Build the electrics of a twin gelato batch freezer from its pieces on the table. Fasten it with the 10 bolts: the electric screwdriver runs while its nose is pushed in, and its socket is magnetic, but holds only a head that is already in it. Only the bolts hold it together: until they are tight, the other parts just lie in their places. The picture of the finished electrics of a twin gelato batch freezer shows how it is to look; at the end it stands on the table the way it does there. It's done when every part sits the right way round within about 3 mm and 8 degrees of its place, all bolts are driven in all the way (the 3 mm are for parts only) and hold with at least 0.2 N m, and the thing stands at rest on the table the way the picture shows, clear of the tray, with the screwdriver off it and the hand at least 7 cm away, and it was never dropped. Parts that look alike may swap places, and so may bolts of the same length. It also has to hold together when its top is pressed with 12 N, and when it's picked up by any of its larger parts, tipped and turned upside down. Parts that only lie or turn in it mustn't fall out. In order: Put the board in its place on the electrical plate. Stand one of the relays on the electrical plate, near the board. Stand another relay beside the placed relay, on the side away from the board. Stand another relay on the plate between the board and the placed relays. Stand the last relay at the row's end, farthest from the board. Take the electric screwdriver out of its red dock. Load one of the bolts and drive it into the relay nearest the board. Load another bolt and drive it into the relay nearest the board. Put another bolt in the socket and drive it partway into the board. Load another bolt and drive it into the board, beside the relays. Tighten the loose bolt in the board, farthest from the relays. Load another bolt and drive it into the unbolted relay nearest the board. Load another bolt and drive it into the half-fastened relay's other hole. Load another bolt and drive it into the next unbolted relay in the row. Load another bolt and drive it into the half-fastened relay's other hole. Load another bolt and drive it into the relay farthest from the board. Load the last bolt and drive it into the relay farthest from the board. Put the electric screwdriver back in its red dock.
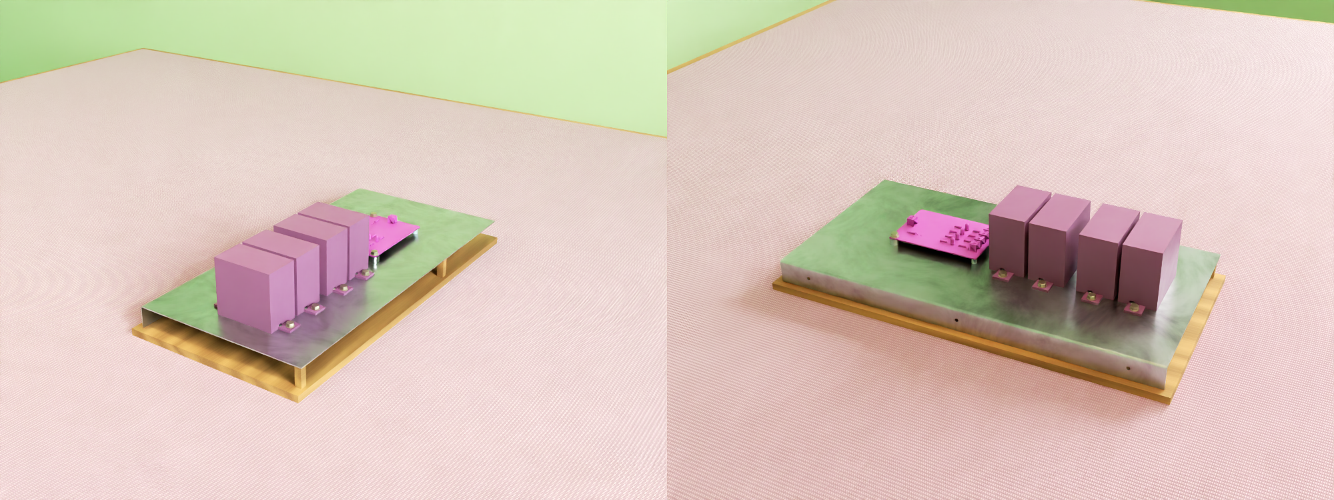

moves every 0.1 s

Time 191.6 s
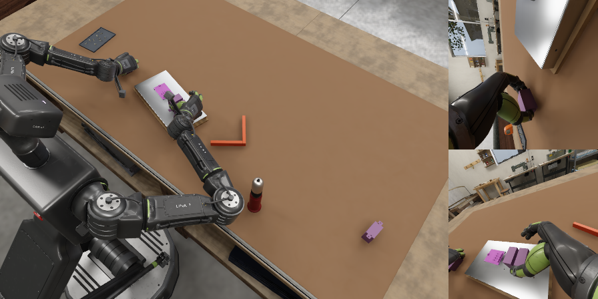C557 R451749462451557566580500559074t516502624i524591625m507592625r490541566l479539559e492732349 L384771525459571558418499442047t516485624i524423626m507423626r490458556l478458551e314704478

L501480497500500499500
L504473496498500498500e496487498
L507468493495500496500
L511463491492500495500i499506499
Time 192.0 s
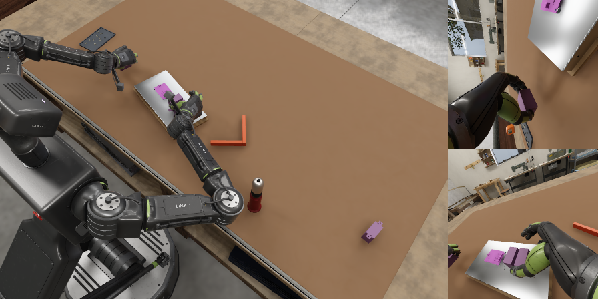C557 R451749462451557566580500559074t516502624i524591625m507592625r490541566l479539559e492732349 L385760524461574555418500443047t516485624i524423626m506423625r490457556l478458551e312699477

L514463488490500493500
L517465486488500491500
L518471484486500490500t500486498
L519476483485500489500e503490499
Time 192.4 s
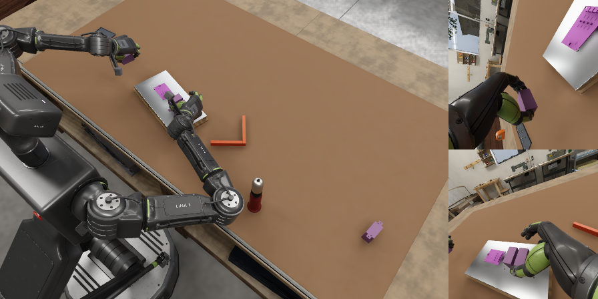C557 R451749462451557566580500559074t516502624i524591625m507592625r490541566l479539559e492732349 L392748519470585543418500443047t516485624i524423625m506423625r490457556l478458551e311694476

L520483483485500489500
L520488484485499489500
L519494483484499489500
L518497483485500489500
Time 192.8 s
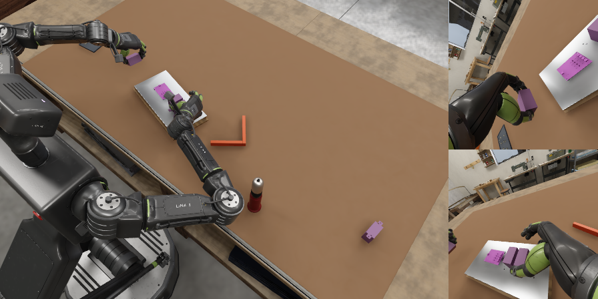C557 R452749462451557566580500559074t516502624i524591625m507592625r490541566l479539559e492732349 L402742510487597519419500442047t515485624i524423625m506423625r490457556l478458551e312693477

L518498483485500489500
L519499483485500489500t500487498
L520499484485500489500
L520499484485500489500e505504502
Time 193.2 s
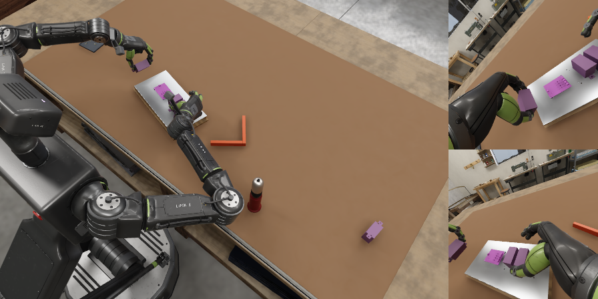C557 R451749462451557566580500559074t516502624i524591625m507592625r490541566l479539559e492732349 L411743503503600497419501442047t515485624i524423625m506423625r490457556l478458551e314695477

L521499484485500489500
L521499484485500489500
L520499484485500489500
L519500484485499489500
